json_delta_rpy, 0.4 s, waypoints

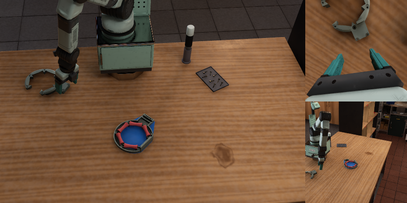R 189 -277 88, -11 -14 -98, -68 73 -2, 80. Camera 1486 -98 1429, -65 11 -75, 12 99 4

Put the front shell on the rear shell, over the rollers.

{"arm": {"position": {"x": -56.7, "y": -24.6, "z": -29.8}, "rotation": {"roll": -0.1, "pitch": 2.0, "yaw": 12.9}}}
